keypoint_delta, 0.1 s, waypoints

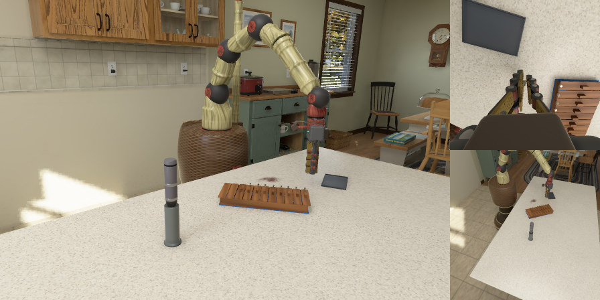R 349 396 1169, 1 100 -1, -11 -1 -99, 6. Base. Camera 474, 0 27 96, 100 -2 0

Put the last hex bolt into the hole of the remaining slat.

R413499476509499494490499510 B500500500
